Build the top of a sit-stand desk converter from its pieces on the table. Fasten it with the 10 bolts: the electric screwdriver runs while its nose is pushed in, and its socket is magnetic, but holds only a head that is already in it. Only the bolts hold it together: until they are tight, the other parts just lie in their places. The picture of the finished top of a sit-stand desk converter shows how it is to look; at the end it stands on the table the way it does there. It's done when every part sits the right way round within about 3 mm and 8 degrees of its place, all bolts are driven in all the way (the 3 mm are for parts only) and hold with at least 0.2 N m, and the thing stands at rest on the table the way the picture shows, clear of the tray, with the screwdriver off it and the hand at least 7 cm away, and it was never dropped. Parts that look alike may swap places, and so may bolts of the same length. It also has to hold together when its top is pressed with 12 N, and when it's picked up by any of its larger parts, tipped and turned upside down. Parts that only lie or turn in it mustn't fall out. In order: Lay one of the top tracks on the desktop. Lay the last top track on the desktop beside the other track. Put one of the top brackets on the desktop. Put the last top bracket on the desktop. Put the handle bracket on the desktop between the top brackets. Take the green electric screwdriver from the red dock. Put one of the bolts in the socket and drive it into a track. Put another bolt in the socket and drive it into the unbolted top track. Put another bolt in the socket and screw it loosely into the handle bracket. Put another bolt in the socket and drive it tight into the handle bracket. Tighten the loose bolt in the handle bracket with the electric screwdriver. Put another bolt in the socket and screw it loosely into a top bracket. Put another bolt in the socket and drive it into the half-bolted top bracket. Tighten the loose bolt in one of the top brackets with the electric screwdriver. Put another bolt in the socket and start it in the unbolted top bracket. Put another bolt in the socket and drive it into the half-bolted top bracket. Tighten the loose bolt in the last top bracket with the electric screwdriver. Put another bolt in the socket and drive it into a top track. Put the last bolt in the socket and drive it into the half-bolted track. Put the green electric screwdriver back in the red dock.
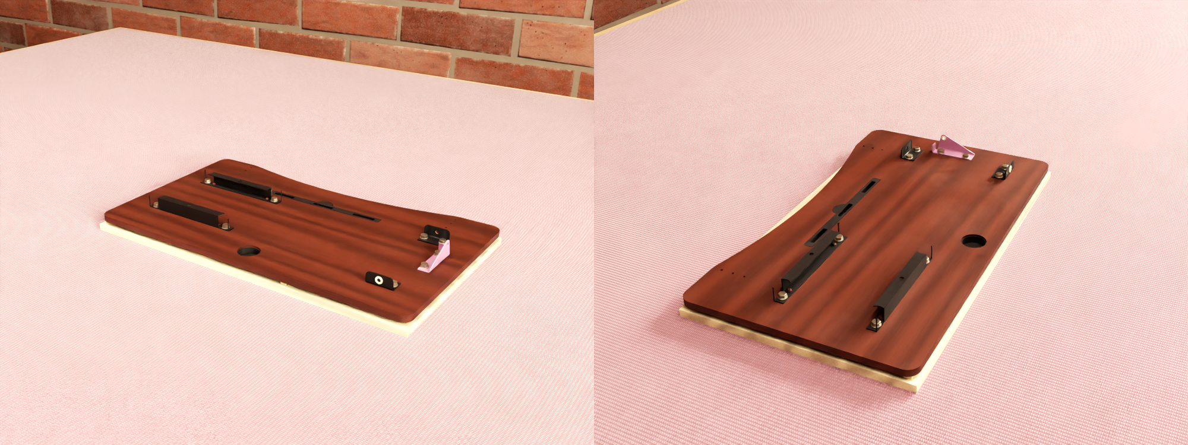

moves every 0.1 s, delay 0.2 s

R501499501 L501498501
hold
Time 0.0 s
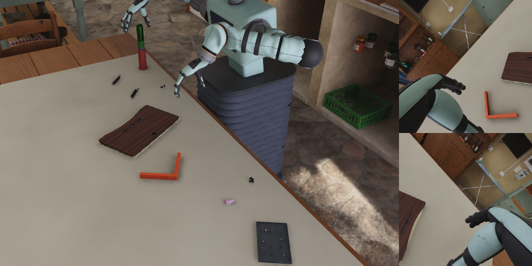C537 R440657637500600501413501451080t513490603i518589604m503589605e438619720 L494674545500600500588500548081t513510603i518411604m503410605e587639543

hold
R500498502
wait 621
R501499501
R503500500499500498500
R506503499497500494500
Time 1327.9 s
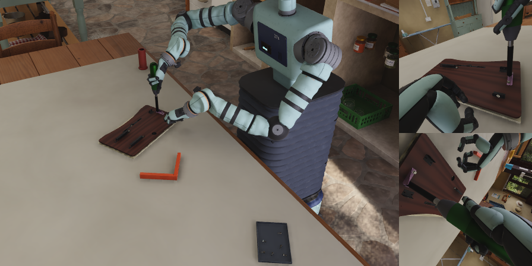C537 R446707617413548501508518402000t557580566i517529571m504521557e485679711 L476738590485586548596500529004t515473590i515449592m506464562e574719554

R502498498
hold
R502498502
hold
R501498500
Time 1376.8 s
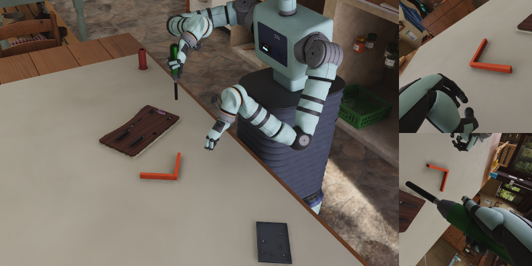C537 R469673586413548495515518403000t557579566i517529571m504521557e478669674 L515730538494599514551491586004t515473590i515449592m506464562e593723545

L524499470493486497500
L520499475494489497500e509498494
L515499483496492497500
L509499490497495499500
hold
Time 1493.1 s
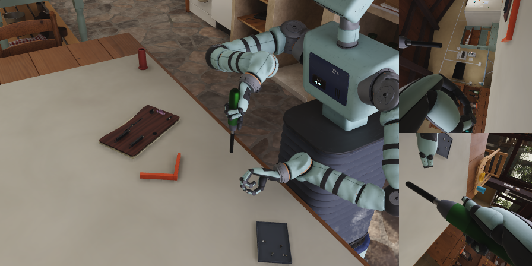C537 R517669500413548495516518403000t557579566i517529571m504521556e519663585 L537726479438556445576560475000t515468590i516457591m505464559e641707453

R505499496 L496496518484508499500
R504499496 L496496518484507499500
R503498497 L496496518484506499500
R503498498 L496495518483505499500
R504498498 L496495518483504499500
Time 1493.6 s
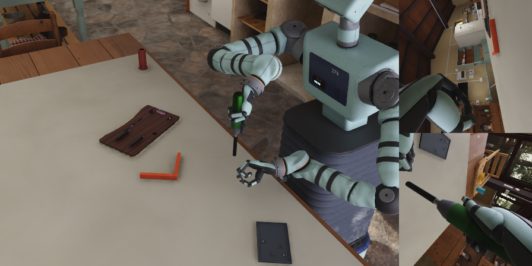C537 R519670496413548494516518403000t557579566i517529571m504521556e521663582 L535725488430539440571546447000t515468590i516457591m505464559e635705452

R503498498 L496495517483504498500e481494501
R503498499 L496494516483504498500
R503498499 L495493515484503498500
R502498499 L494492512486502498500
R502498500 L494493509488502499500
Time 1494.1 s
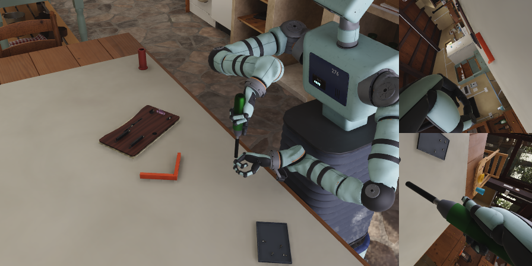C537 R521670494413548494516518403000t557579566i517529571m504521556e521663580 L532723497426520436567524430000t515468590i516457591m505464559e626703453

R502498500 L493493506491502499500
R502498500 L493492503494502499500
L495493500496501499500
R502498501 L496495499498500500500
L498497499499500500500
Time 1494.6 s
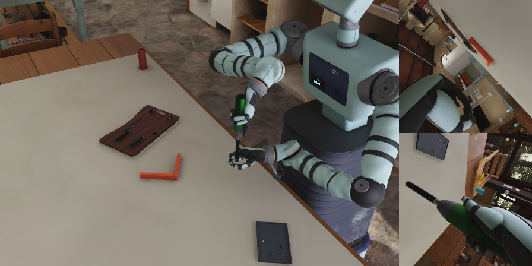C537 R521670494413548494516518403000t557579566i517529571m504521556e522663579 L528719501424509436565507424000t515468590i516457591m505464559e619700454

R501498501 L499497500
hold
L501498501
hold
hold
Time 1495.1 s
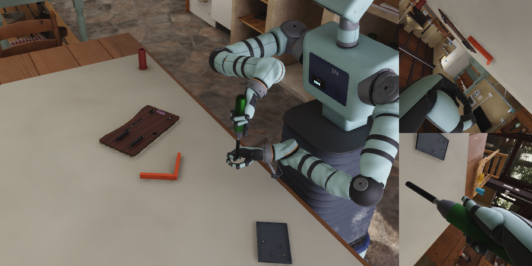C537 R521670493413548494516518403000t557579566i517529571m504521556e522663579 L526718500424508436565505424000t515468590i516457591m505464559e618699454

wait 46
R501498501500499500500
R501498502500498500500
R500499503500496499500
R500499503500493499500
R499500504500491500500
R498501504500489500500
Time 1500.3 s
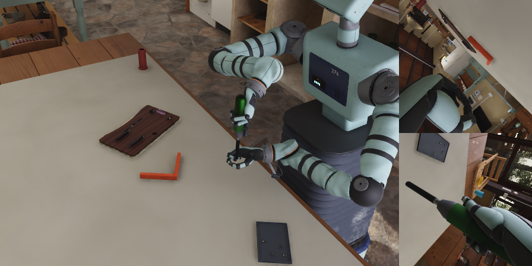C537 R521671493413548490521518404000t557579566i517529571m504521556e521664580 L527718500424508436565505424000t515468590i516457591m505464559e618699453

R497501504500487499500
R498502505500486499500
R498503505500487499500
R498503504500489499500
R499502503500492499500
